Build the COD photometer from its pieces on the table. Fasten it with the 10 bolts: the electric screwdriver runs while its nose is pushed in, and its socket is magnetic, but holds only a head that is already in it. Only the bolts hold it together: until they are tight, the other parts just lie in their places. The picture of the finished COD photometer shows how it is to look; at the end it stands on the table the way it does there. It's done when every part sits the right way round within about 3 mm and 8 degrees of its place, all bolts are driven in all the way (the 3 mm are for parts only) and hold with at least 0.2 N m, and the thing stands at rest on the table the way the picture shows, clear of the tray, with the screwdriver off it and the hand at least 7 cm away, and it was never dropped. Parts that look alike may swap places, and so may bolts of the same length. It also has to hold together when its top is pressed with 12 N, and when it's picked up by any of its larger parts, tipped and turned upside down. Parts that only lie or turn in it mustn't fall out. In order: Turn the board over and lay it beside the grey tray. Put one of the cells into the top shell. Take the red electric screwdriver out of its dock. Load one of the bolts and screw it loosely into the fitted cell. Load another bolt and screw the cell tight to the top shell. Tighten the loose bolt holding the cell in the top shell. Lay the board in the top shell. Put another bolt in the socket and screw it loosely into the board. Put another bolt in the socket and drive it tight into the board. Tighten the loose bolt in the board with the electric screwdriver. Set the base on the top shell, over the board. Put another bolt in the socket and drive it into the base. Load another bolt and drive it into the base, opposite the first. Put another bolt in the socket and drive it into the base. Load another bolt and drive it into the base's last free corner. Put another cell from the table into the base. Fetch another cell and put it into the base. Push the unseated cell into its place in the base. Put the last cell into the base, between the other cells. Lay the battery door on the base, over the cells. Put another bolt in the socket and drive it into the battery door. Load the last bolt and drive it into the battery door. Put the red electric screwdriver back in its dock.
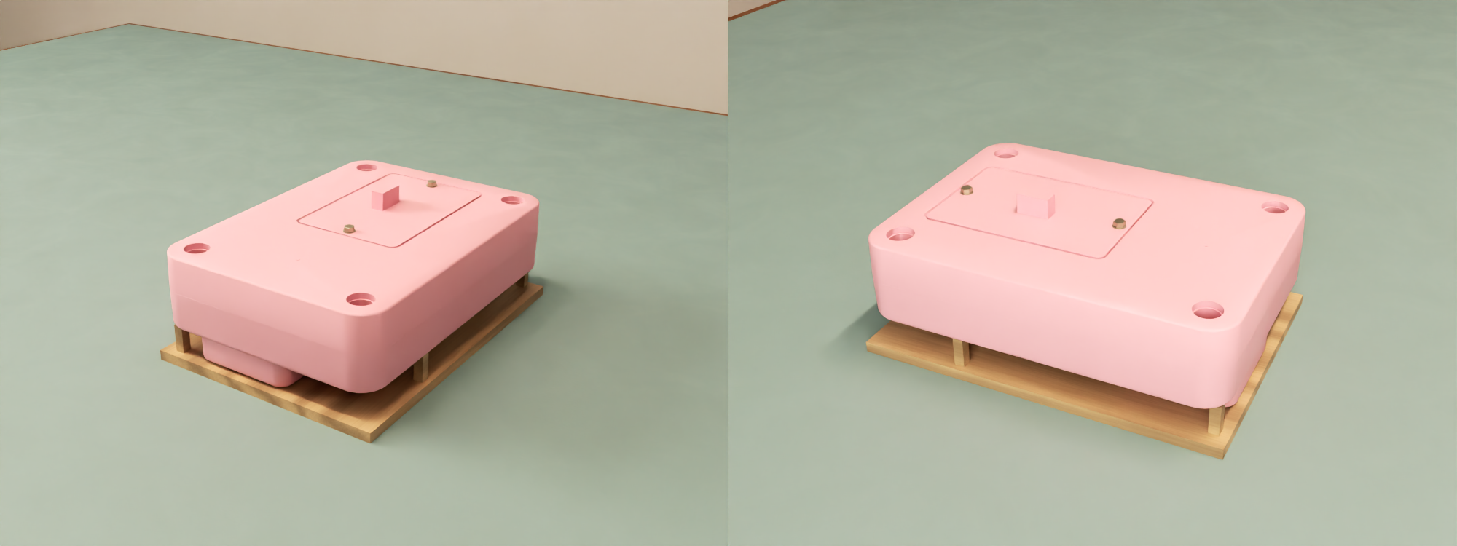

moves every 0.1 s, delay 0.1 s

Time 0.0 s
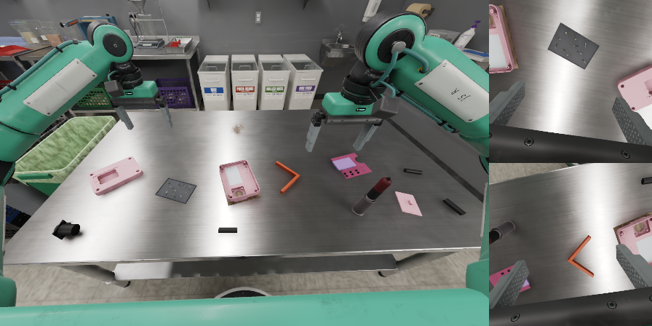C546 R555569329500600500400500497110e635554305 L428575361500600500400500497110e367559302

R500499499 L500499499
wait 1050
R500500499
L500500499
hold
Re502495498 Le499495499
R500500498 Le498491498
Re503491497 L500499498e498490497
Re503491497 Le498490498
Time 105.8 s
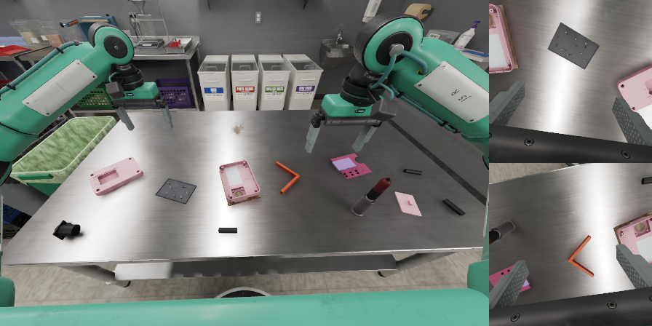C546 R555571329500600500400500497110e636554304 L428577361500600500400500497110e366558301

Re504489497 Le498489497
Re503490497 Le499489497
Re503489497 Le499488497
Re503490497 Le499490497
R500499499e502491497 L500499499e500490498
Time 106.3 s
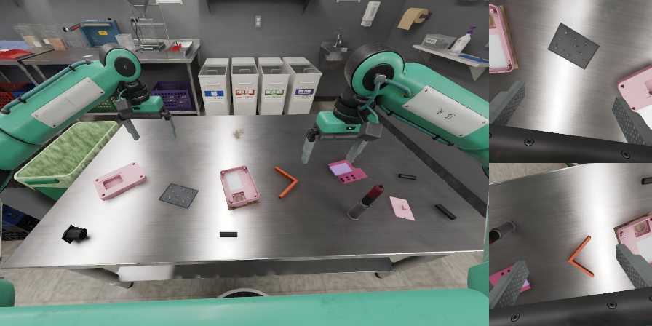C546 R555582329500600500400500497110e638558302 L428588361500600500400500497110e364563299

Re502492497 Le500491498
hold
R500499499e501494498 Le500494499
L500499499
L500497499
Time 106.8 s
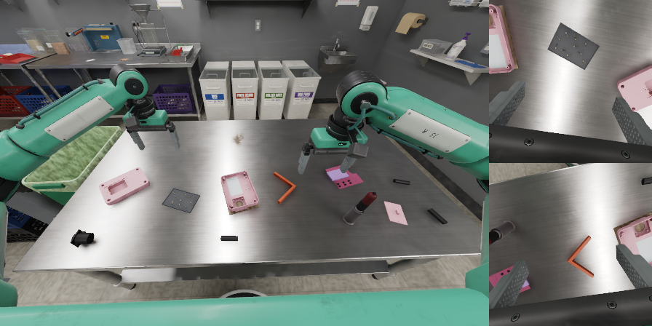C546 R555591329500600500400500497110e639564300 L428597361500600500400500497110e364568298

hold
hold
hold
hold
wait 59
R501500499500500500496
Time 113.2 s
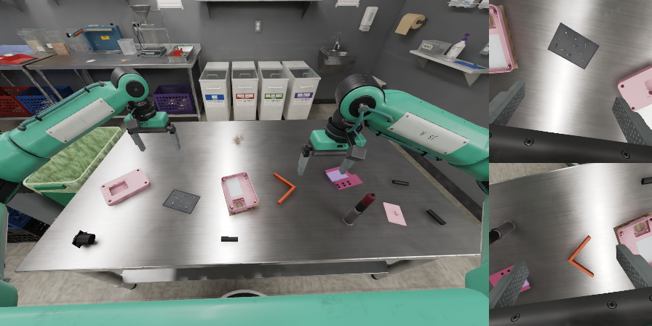C546 R555591329500600500400500497110e639564300 L428597361500600500400500497110e364568298

R508505505501504500500e506494493
R517512512501508500494e512493485
R526519520501512501500 Le501500501
R531526524501515501494e514508480
R534532528502517501500
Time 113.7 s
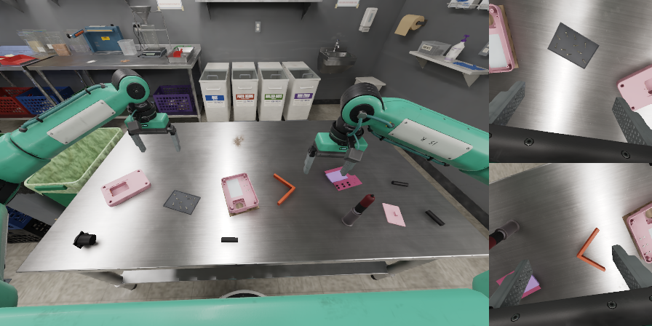C546 R565600337499600501401499513095e645565293 L427598361500600500400500497110e364569298

R534529530502517501494
R535532530502517500500
R534531533502517500494
R534529533502517501500
R534527532502517501494
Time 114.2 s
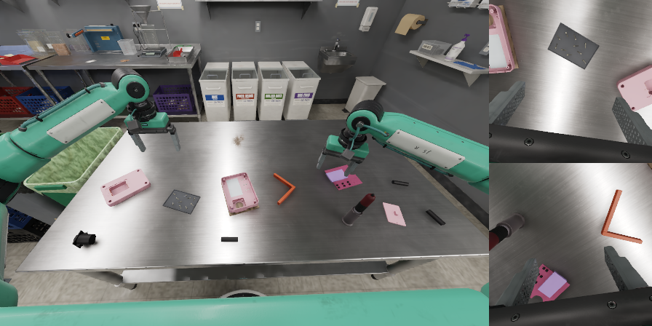C546 R583616354499600503409497542083e649570286 L428598361500600500400500497110e364569298

R533526530502518501500
R532526529502518501494
R531527530502517501500
R532528532502517501500
R533529532502517502500
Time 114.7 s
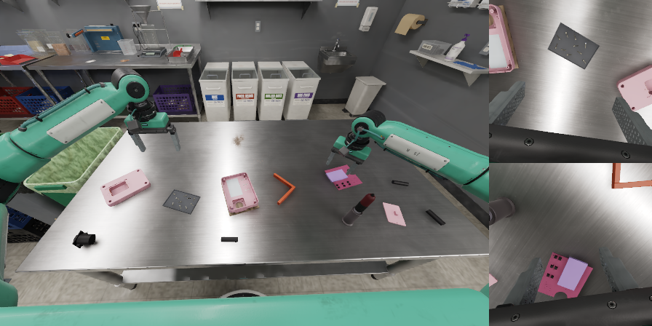C546 R600631370498600506427494568071e648574286 L428598361500600500400500497110e364569298

R533529530503517502500
R533529530502517502500
R532529530502517502503
R531528531502517502500
R532527531502518501495
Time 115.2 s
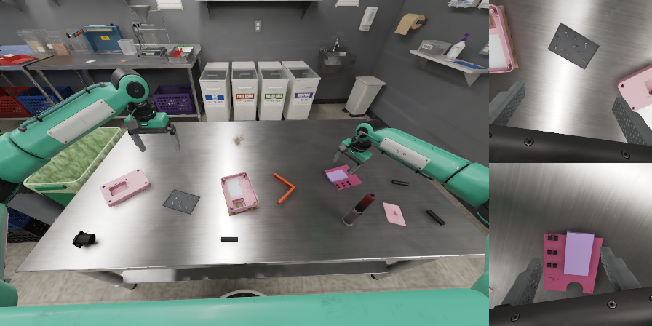C546 R618647386496600509452490587074e643581291 L427598361500600500400500497110e364569298

R529525527502516501500
R523525522502513502500
R513525512501508501500
R504523504
R500514500501501500500
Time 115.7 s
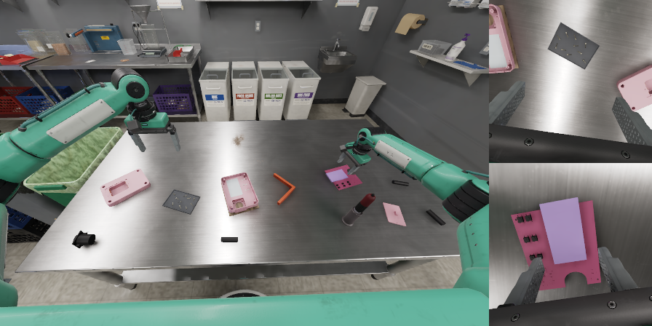C546 R628661395496599511470489595069e636587298 L427598360500600500400500497110e363569297

R499504499
hold
hold
hold
hold
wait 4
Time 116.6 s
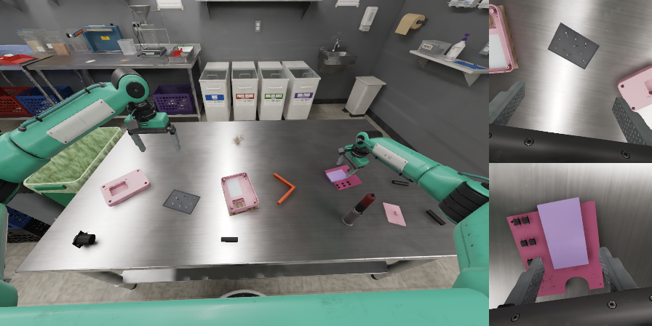C546 R628663395496599512470488595069e636587298 L427598360500600500400500497110e364569298

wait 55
R499501499
R499509499
R499517499
R499519499
R499517499
R499514499
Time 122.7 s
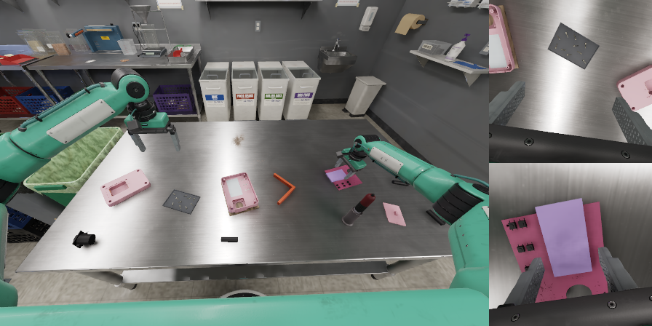C546 R628670396496599511470488595069e633591299 L427598360500600500400500497110e363569298

R499512499
R499506499
hold
R499500499500500500476
hold
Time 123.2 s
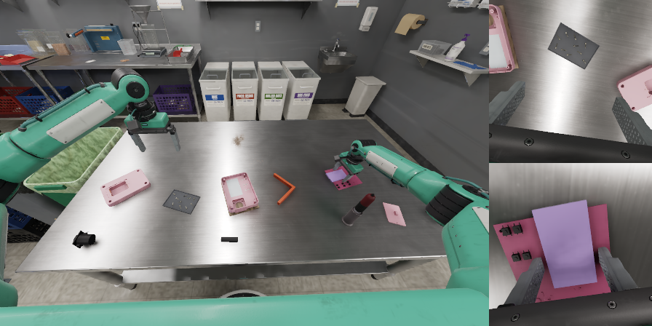C546 R628674396496599512470488595069e632592299 L428598361500600500400500497110e364569298

hold
hold
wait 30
R500498499 L501500499501500499490
R500488499 L505504501503501493500
R498477499 L509510505506502486476
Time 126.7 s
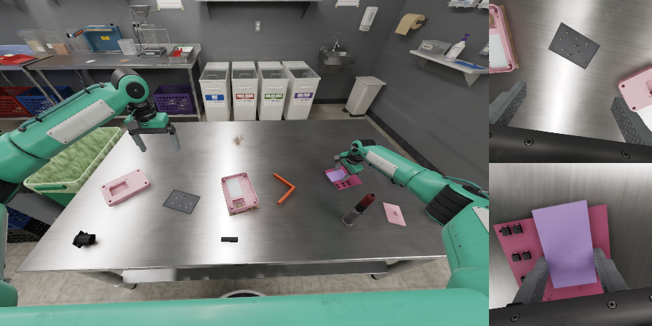C546 R628673395496599511470488595056e633592299 L428599361504600502400504497100e363570296

R486471498499502503500e505488502 L514514509509502478500
R472473496497504507500 L518517512512503473483
R459477495495506510500 L521518513513504470500
R450480495494508512500 L522517513514504469482
R447483495493508513500 L521516511515503469500
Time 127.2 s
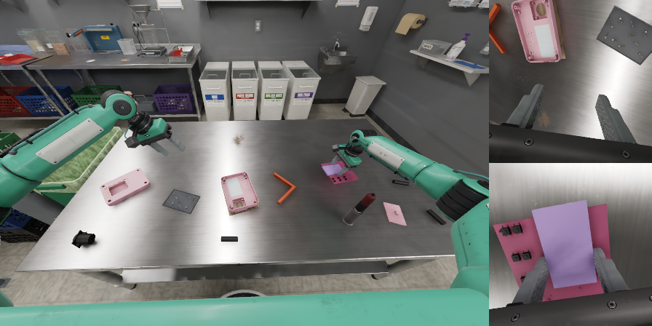C546 R612660394484599506480491598056e634587300 L439607367549585518413548508047e357582285

R447483495493508513500 L520515510516502469484
R447483495492508513500 L519514511516502469500
R446483495491508513500 L518515512516502469493e507541481
R446485495491508512500 L517515512516501470500
R446486494491508512500 L517515511516501470500
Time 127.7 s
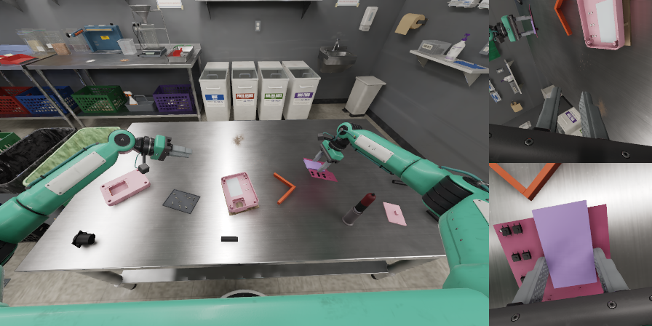C546 R584652392462593496496503600056e629589304 L449615374585540534450581530024e358602273

R447484494491507512500 L517514510516501470500
R447482494490507512500 L518513509516500470500
R447481495489507511500 L517511509515499473500
R446482494489507511500 L517508509512499477500
R447481493489507511500 L518502508507499486500
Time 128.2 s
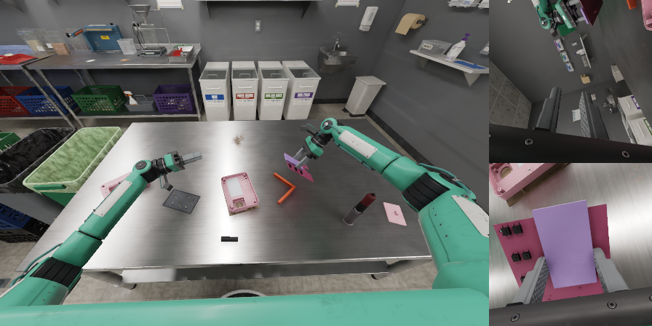C546 R556643389443581486507522597056e621592310 L457621379592486537492585553024e383634269

R448481492489506511500 L519498506
R447481492489506511500 L512496503501500499500
R446482493488506511500
R447481494487505511500
R449479494487504510500
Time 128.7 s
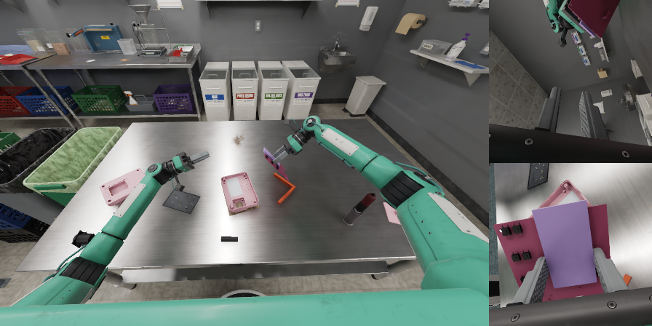C546 R528634386427564477510544589056e610597315 L462621381591480536496583555024e389637271

R449478494487504510500 L500499499
R448478495487505510500
R447479495487504510500
R447480495487503510500
R446480495486503509500e464504511
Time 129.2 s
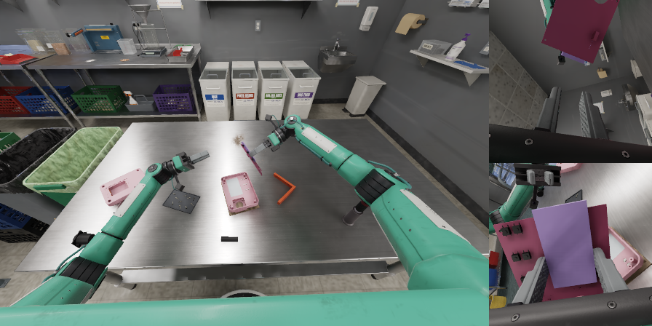C546 R501624384416544469506566575056e595601320 L462621381591480536496583555024e389637271

R447481495486503509500
R449480495487502509500
R454481495487502509500
R463484495489501507500
R474489496492501505500
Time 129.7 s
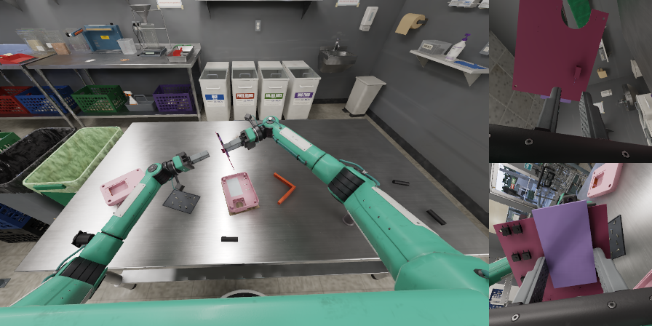C546 R476615382410523463498582557056e578603324 L462621381591480536496584555024e389637271

R487493498
hold
R501498498
hold
hold
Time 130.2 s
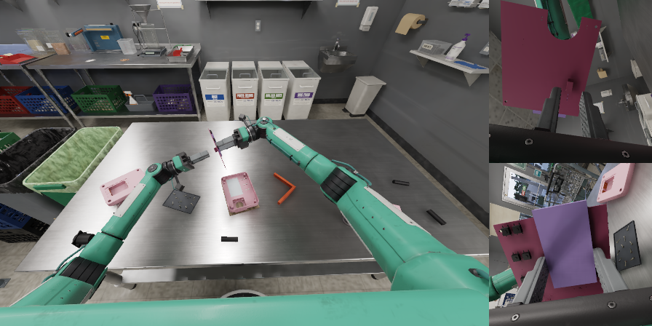C546 R472613382409520463496584555056e575603324 L462621381591480536496584555024e389637271

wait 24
L504498500
L509496503
L514494505
L517495505e507498511
L517495505
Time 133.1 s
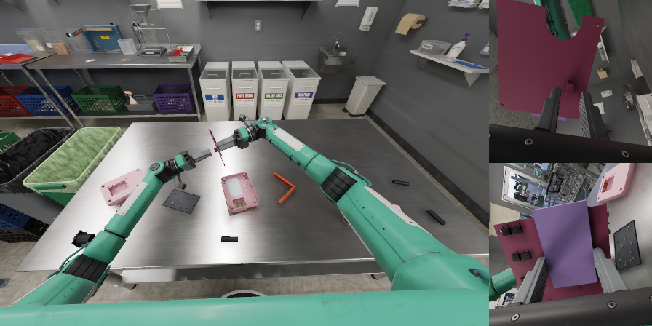C546 R472613382409520463496584555056e575603324 L466619383591480536496584555024e391636274

L514495504
L509496502
L504497501500499500500
hold
hold
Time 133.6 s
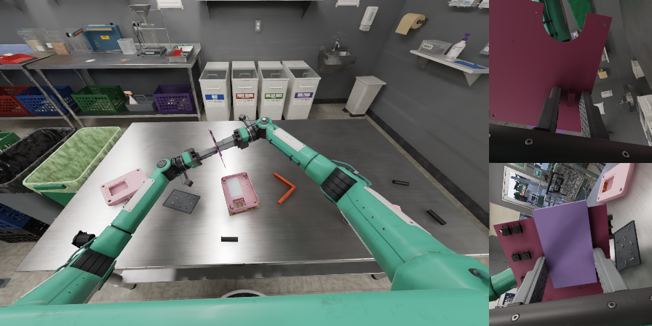C546 R472613382409520463496584555056e575603324 L471618385591480537496584555024e393636276

L501499498500500500476
hold
hold
hold
hold
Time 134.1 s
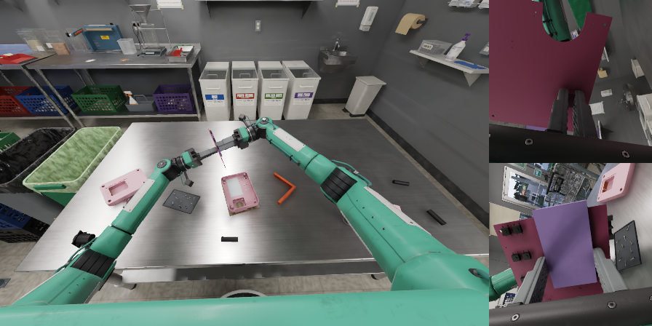C546 R472613381409520463496584555056e575603324 L471618385591480537496584555007e393636275

hold
hold
hold
hold
hold
hold
hold
hold
hold
hold
R501499499500500500514
R501499499500500500510
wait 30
R506498501 L495500497
R515496505 L484503494500500501500
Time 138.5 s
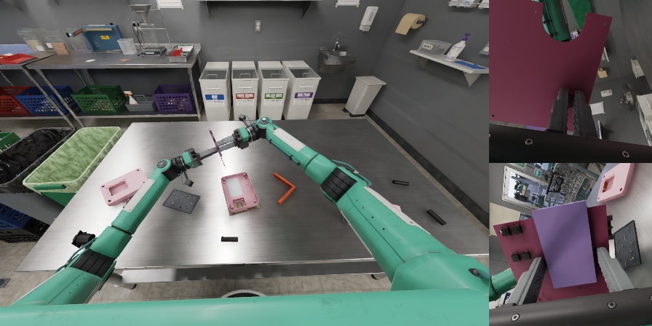C546 R472613382409520463496584554066e575603324 L471618385591480537496584555007e393636275

R525495508 L477508496496500506500
R532495506501500498500 L475516502490501513500
R537500498503499494500 L476521509485501519500
R544506487506499489500 L475525511483500523500e464457519
R547511478508499486500 L475524511483499524500
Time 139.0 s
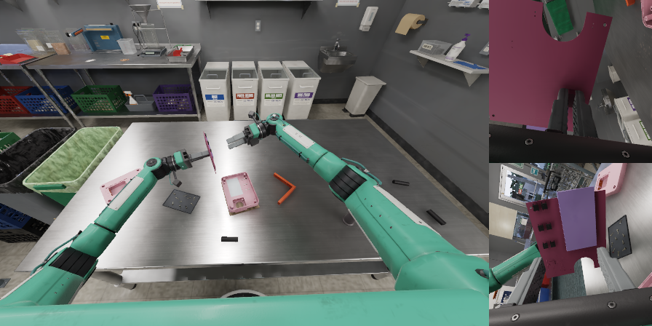C546 R487613383411526463501582557066e588601323 L459626386593505537479589541007e378624277

R548510475508499485500 L474524509483498524500
R546510476508499484500 L474523508483497524500
R547512477508499484500 L472523508484497524500
R548514478508498484500 L471523509484496524500
R549515479508498484500 L470523510484495524500
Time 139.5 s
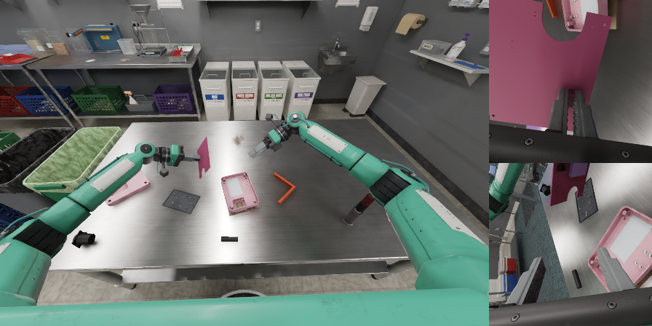C546 R512619372422555469522570568066e614595314 L445640391578554532440579513007e369604288

R549515478508498484500 L470522511484494524500e508472528
R548515476508498484500 L470521510485494525500
R547514477508498484500 L469520510486494525500
R547514478507498484500 L470520509486494525500
R548512479507498484500 L470519509487494525500
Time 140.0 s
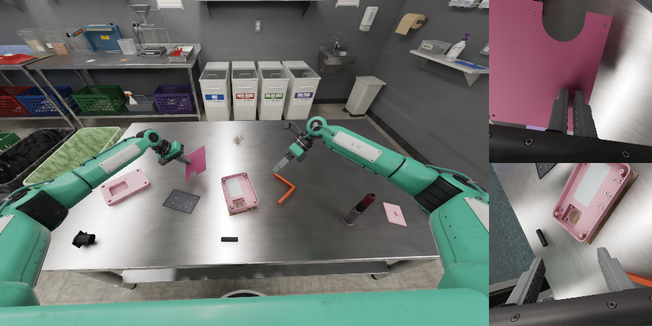C546 R537628361443579477537550578066e632587302 L428652397543589518412545487007e375592301

R550512479507498483500 L471518509488493525500
R551511478507498483500 L473519507489493524500
R550510476507498484500 L477520506491494520500
R548510475507498484500e523484473 L485522505494497513500
R547511475507498483500 L493524502497499506500
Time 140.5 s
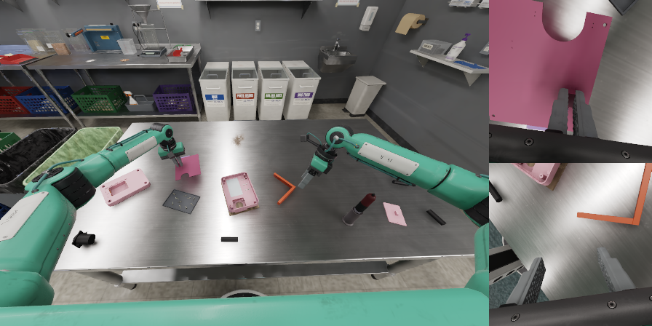C546 R563634349469594487546526585066e646579287 L413663402502600501404502471007e389589313

R546510478507498484500 L499519499
R546510479506498484500 L500510498
R541508481505499486500
R532505486504499489500
R520502491503499493500
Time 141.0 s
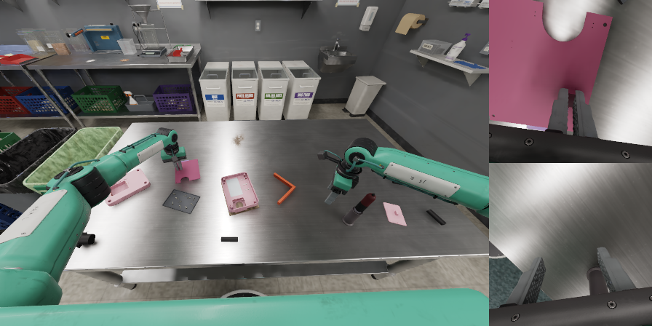C546 R586640339496600498548504588066e654574274 L412670403499600500404499471007e392591314

hold
hold
hold
R500499499
hold
